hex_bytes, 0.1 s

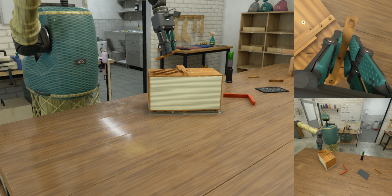R 91 115 1077, 21 94 -28, -80 0 -60, 15. Base. Camera 387, 0 29 96, 100 1 0

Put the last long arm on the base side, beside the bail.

8367A980A80A7C67ECFFF800800800
